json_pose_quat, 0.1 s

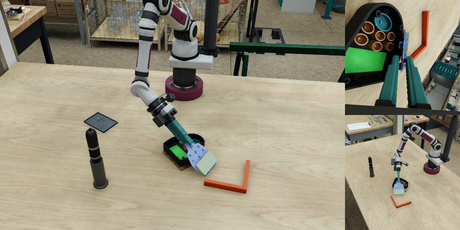R 430 58 74, 35 70 -62, 28 55 79, 11. Camera 1242 121 795, -79 -11 -60, -14 99 0
{"arm": {"position": [0.430, 0.058, 0.074], "rotation": [0.101, 0.209, 0.875, 0.424], "gripper": 0.011}}

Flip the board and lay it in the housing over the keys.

{"arm": {"gripper": 0.000}}
